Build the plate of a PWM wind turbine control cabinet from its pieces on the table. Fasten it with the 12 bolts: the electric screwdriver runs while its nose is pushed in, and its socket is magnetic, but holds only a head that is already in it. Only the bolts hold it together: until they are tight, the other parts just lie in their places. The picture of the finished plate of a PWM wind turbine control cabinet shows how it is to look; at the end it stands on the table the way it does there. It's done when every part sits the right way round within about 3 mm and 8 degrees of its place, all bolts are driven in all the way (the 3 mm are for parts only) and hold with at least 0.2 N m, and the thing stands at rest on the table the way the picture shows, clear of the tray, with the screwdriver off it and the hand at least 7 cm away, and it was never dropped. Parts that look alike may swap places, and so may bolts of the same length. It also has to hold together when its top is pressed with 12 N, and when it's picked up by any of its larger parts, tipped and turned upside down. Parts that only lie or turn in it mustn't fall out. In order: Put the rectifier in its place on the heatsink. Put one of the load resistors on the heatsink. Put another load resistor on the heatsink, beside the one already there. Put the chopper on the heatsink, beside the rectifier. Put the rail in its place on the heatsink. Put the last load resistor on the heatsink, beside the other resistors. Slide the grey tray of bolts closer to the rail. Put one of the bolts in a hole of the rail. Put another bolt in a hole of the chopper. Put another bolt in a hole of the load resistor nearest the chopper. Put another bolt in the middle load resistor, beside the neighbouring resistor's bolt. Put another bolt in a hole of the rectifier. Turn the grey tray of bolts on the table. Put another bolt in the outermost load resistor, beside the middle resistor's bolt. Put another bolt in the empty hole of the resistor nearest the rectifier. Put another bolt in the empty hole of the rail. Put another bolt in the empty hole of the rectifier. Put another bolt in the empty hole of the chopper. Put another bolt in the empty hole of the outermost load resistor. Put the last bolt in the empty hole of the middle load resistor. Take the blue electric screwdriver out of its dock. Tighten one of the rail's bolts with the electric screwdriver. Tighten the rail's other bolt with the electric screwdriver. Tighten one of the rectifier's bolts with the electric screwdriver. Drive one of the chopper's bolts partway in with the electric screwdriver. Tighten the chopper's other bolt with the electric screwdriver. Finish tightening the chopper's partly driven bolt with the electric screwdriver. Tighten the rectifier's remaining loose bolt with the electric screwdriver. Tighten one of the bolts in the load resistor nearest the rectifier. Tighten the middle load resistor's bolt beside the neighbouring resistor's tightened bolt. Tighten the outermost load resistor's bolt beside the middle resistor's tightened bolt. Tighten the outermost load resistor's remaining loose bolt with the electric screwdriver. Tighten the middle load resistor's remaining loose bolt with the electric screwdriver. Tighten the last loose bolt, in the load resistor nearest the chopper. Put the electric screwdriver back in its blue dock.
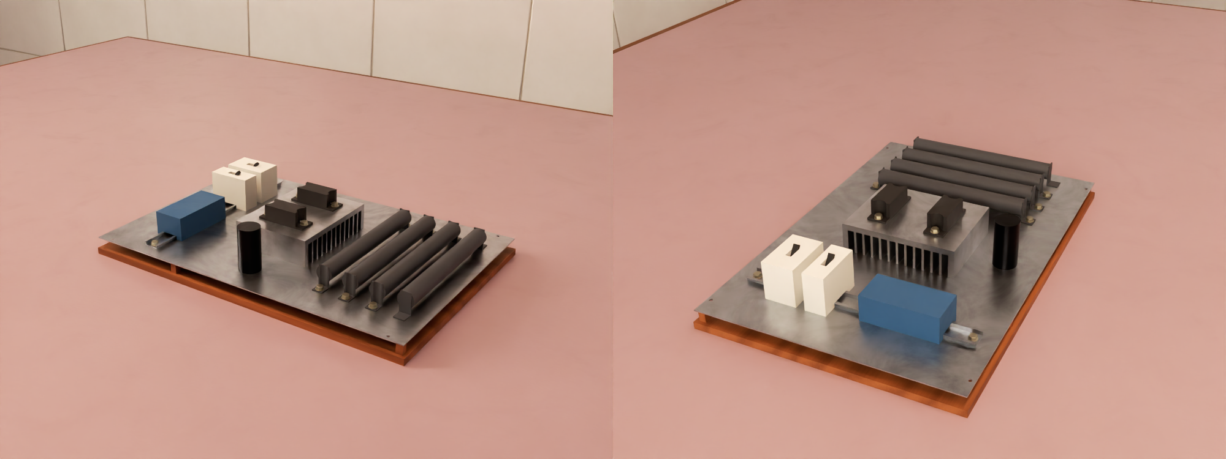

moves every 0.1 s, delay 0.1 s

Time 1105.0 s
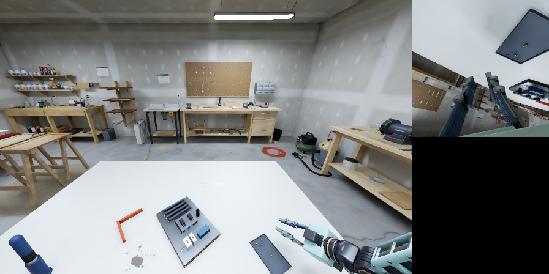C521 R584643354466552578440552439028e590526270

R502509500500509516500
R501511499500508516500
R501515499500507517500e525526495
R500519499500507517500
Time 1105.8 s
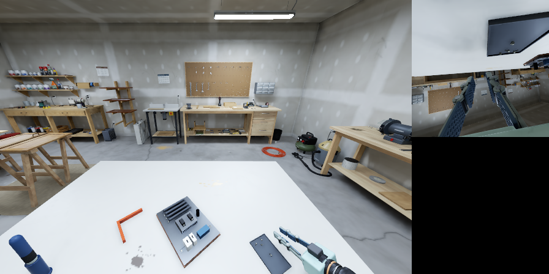C521 R584656353463535586411512456028e610549269

R500512499500503507500
R500507499500502504500
hold
hold
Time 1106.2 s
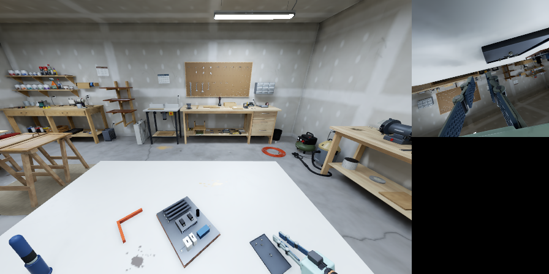C521 R585663353463530588408500461028e615558269

hold
hold
hold
B495505500
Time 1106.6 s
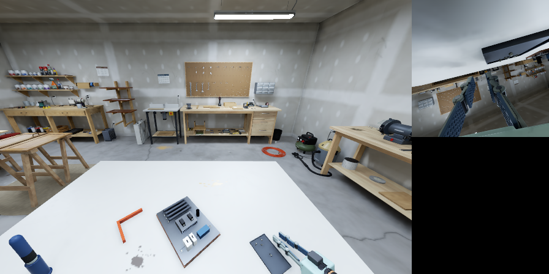C521 R585663353463531588408500461028e615558269

B485513500
B476520500
B472524500
B473524500
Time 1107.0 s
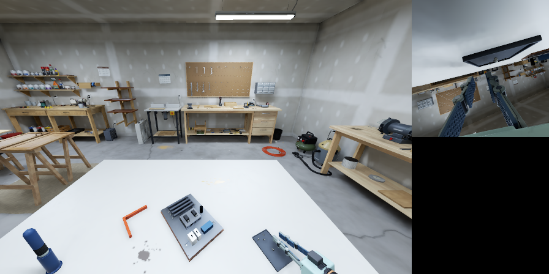C521 R585663353462531588408500461028e616557271

B479518500
B489509500
hold
hold
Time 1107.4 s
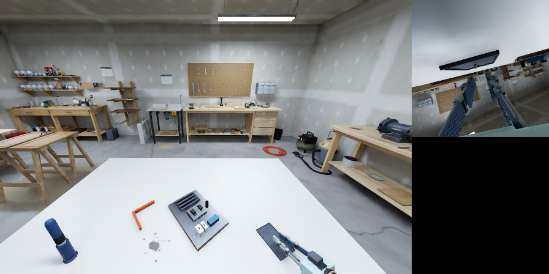C521 R585663353463530588408500461028e615557269

hold
hold
hold
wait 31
R500501500500500500491
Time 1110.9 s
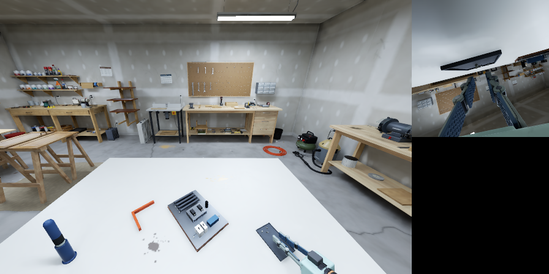C521 R585663353463531588408500461028e615557269

R500503500500499500500
R500505501500498500484
R500507501500498500500
R500508500
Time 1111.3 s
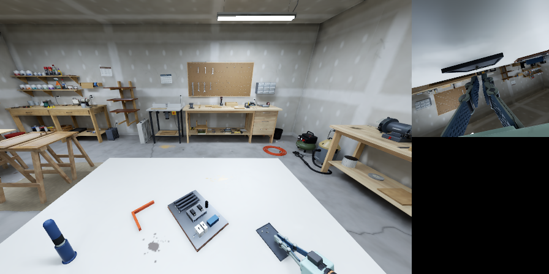C521 R585664353461530587409500459011e615559269

R500508500
R499508500
R500508500
R500507500
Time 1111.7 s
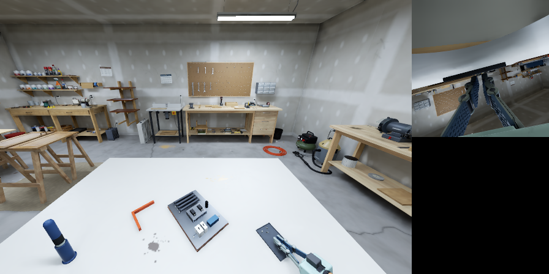C521 R585668353461530587409500459011e617562270

R500504501
R500502501
hold
hold
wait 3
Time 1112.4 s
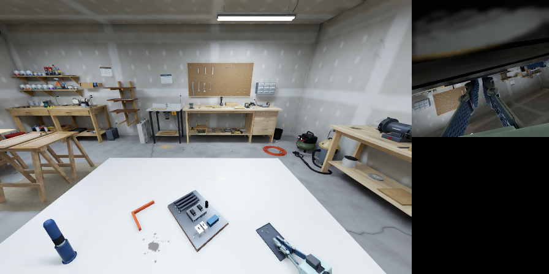C521 R585669354460530587409500459011e617564271

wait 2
R500502501499500500495
R500502501499500500495
R500502500500500500495
R500500499
hold
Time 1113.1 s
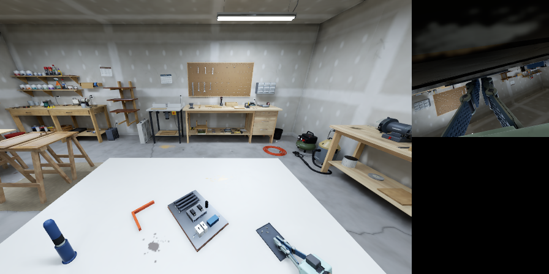C521 R585669354460530587409500459006e617564271

hold
R499502501
hold
hold
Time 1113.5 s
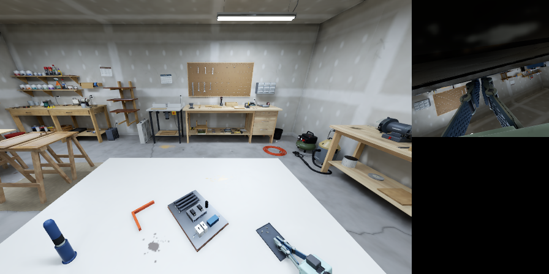C521 R585669354460530587409500459006e617564271

R500502500
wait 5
R500501500
R500499500
R500496500
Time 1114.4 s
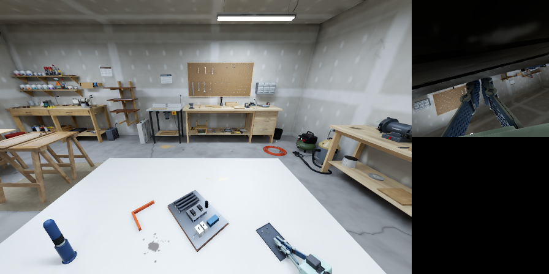C521 R585669353460530587409500459006e617564270

R499493501499499499500
R498490502499499500500
R494486503498499501500
R487481505497497501500
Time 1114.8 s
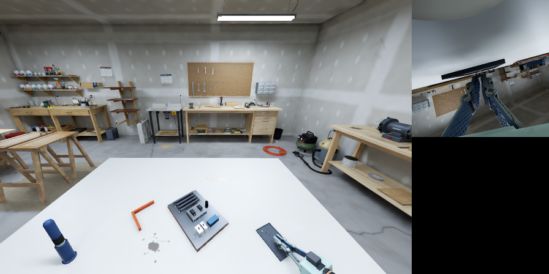C521 R584666354460531586409499458006e616561271

R480477509495496501500
R472475514493494502500
R466475517492493503500
R461480519490492503500
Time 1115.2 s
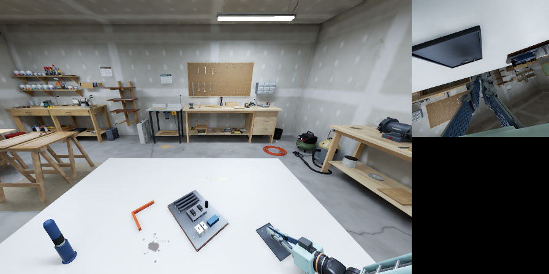C521 R574655359453538580413493452006e608548276

R459486520489492503500
R456492521489492502500
R455497521489492500500
R454499522488492498500
